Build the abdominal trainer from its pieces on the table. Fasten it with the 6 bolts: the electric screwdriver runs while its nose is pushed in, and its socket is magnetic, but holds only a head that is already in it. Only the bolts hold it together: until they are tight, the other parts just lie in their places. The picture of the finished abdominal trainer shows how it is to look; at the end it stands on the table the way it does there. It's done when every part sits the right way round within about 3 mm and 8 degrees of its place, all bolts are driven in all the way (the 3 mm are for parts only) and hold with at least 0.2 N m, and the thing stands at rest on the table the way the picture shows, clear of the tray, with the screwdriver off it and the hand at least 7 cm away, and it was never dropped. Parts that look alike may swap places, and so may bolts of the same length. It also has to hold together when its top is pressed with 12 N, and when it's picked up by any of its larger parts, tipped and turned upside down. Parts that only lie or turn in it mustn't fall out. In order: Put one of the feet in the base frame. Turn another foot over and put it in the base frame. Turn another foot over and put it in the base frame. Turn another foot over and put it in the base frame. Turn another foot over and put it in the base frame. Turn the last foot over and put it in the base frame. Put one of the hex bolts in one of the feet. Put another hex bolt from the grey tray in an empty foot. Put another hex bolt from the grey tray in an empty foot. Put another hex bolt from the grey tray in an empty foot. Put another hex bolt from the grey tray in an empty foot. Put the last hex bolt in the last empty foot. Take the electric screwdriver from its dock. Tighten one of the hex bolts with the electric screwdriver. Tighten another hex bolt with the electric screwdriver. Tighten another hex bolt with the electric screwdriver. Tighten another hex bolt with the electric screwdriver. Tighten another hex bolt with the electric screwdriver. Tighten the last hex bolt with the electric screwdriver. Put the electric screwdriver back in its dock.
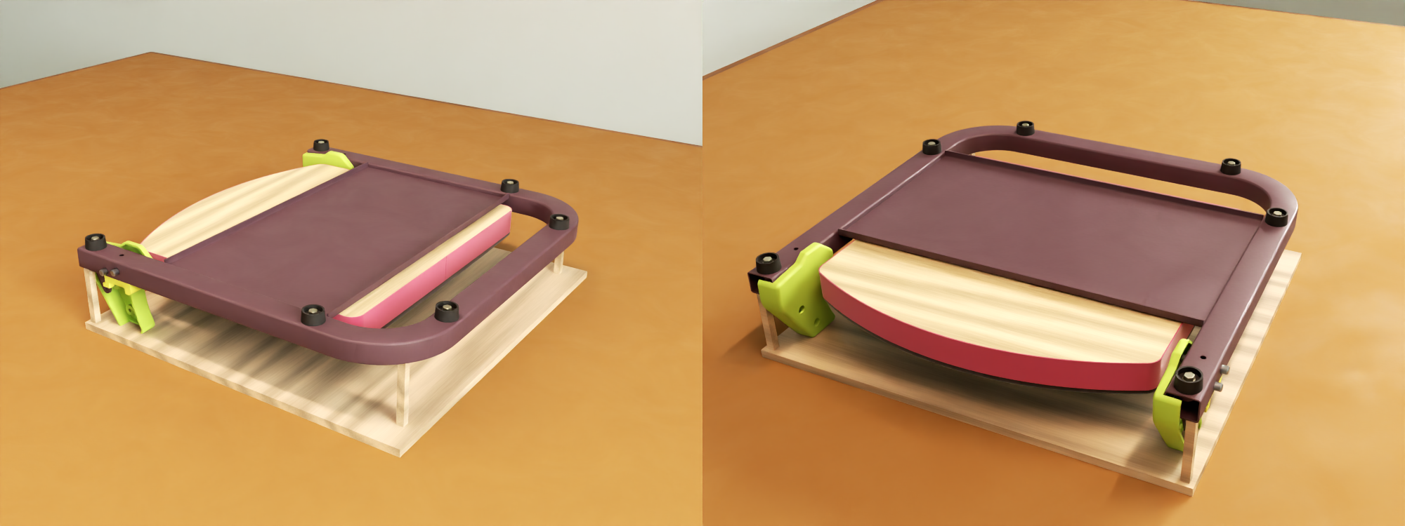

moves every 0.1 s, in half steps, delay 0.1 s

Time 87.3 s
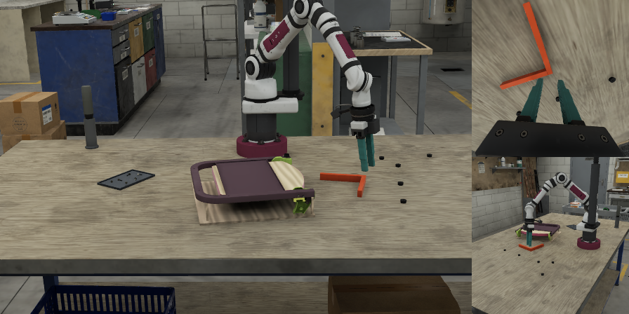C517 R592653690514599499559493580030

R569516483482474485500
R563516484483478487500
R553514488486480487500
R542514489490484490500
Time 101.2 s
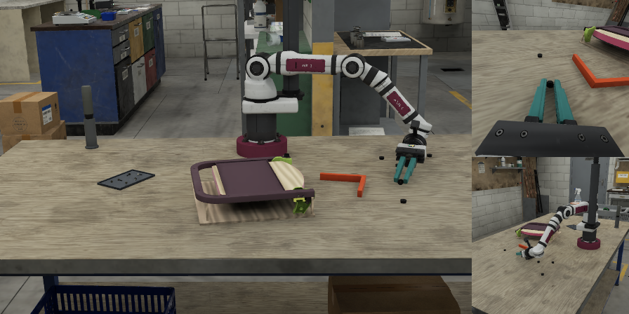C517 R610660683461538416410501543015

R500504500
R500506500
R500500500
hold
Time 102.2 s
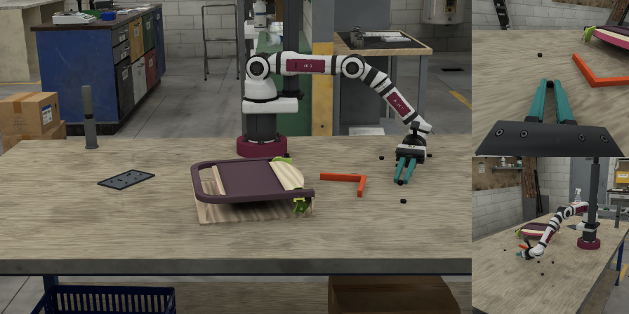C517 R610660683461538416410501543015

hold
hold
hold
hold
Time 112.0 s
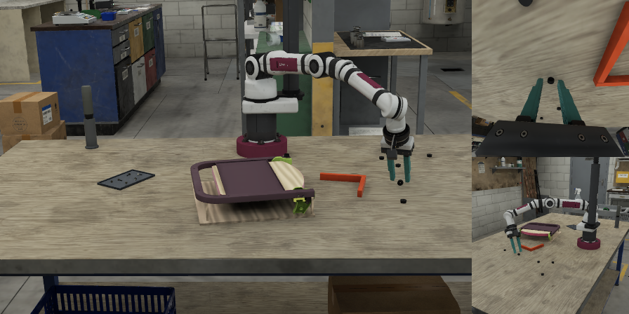C517 R611658685520590538411501545030

R502508499
R500508500502502499500
R498506501
R498506501
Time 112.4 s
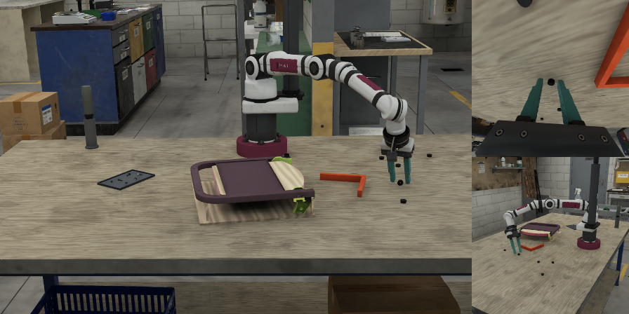C517 R611659685521590538411501546030

R500508500
R499508498
R499508498
hold
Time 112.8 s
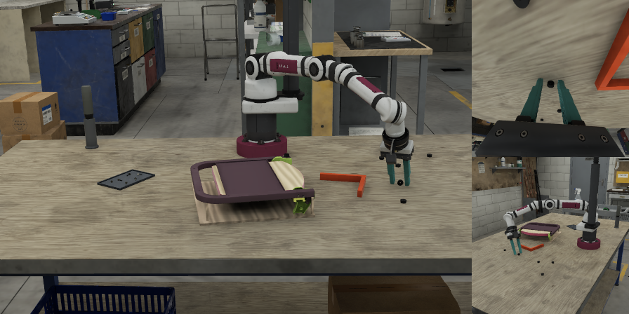C517 R611661685521590538411501546030

R502502499
R502502499
R501504502
hold
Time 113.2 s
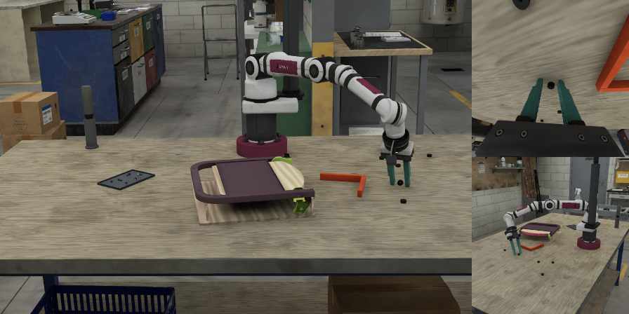C517 R611662685521590538411501546030

R500502500
R499504498
R500500500
hold
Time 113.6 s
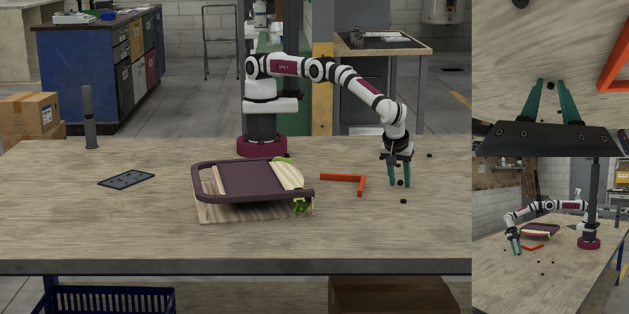C517 R611662685521590538411501546030

hold
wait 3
R500500500500500500482
hold
hold
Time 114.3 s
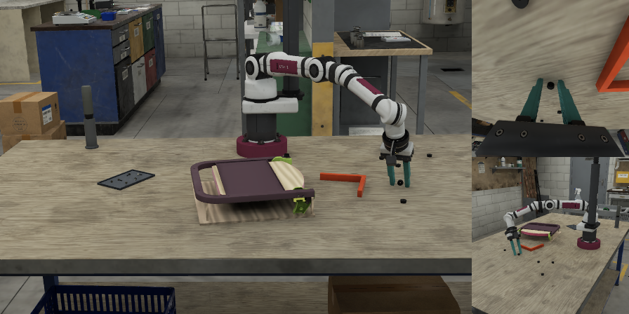C517 R611662685521590538411501546028

hold
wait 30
R499496498
R499488498
R496476500499502503500
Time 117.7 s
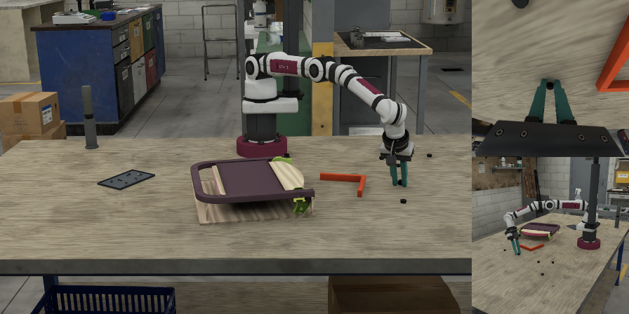C517 R611662685521590538411501546015

R488468503497502506500
R470466504494506510500
R447466505491510517500
R427466506488514523500
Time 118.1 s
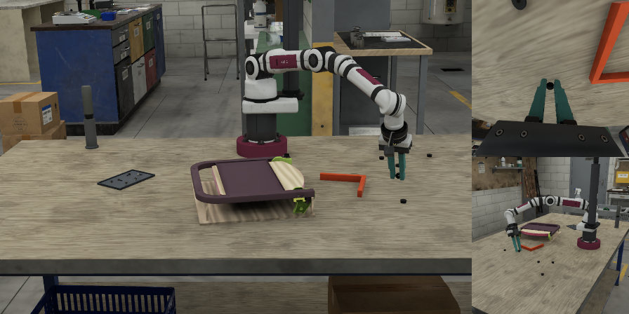C517 R608656685518592536412499548015

R417466504487516529500
R414470504486518531500
R415476505485518534500
R415480505485518534500
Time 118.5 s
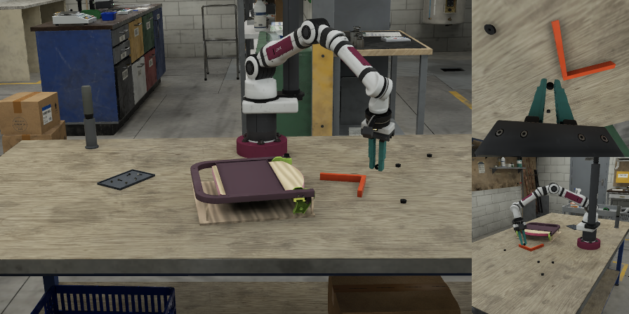C517 R592650686506597525420489559015

R411482506486516531500
R408482505486516531500
R407484508485518534500
R408484509485520534500
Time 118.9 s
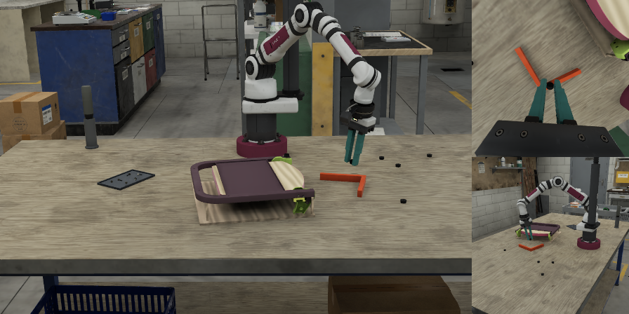C517 R574646687487598515431481570015

R410484508485518534500
R409482507484518532500
R409482507484518532500
R408484509484518532500
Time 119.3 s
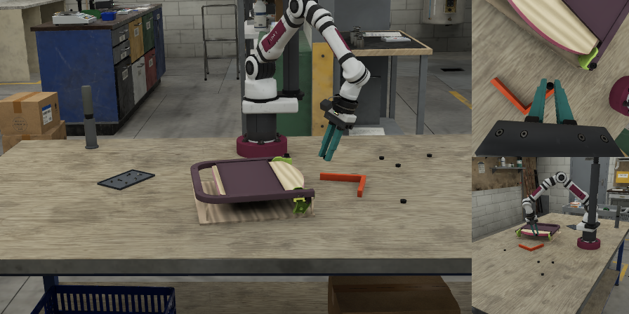C517 R555643688468594507446476581015

R408486509485518534500
R408486509485520534500
R411486510485520534500
R413484509484518532500
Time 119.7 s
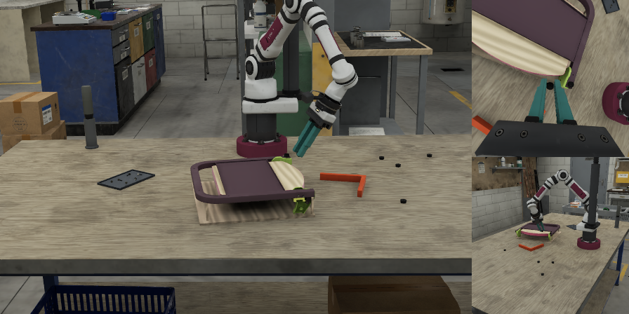C517 R535640690448586503463475590015

R412484507484518532500
R409486507484518532500
R410488508484518532500
R414490511484518532500
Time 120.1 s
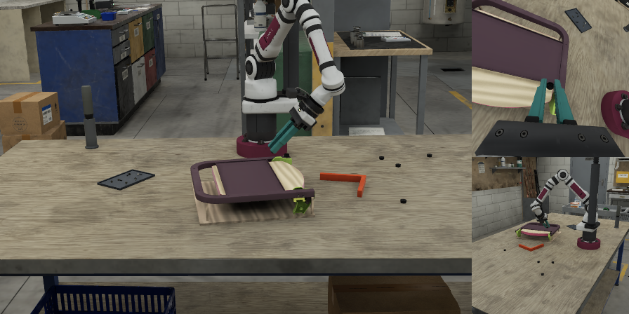C517 R517637692432573502480479596015

R415490513484520532500
R416492514484520532500
R417496513486518531500
R421500511487516529500
